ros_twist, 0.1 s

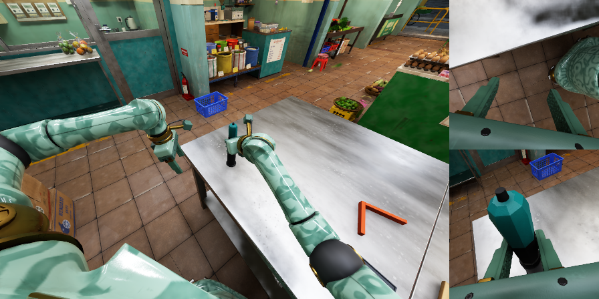R 596 184 148, 59 60 -54, 71 -71 -1, 34. L 422 322 136, 10 -18 -98, -87 -50 0, 72. Base. Head 23 46. Camera 163 32 561, 64 27 -72, 39 -92 0

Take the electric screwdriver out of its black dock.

right_twist: {linear: {x: -0.007, y: -0.001, z: 0.107}, angular: {x: 0.00, y: 0.00, z: 0.00}}
right_gripper: {position: 0.024}
left_twist: {linear: {x: 0.000, y: 0.000, z: 0.000}, angular: {x: 0.00, y: 0.00, z: 0.00}}
left_gripper: {position: 0.072}
cmd_vel: {linear: {x: 0.000, y: 0.000}, angular: {z: 0.00}}
head: {pan: 0.00, tilt: 0.00}
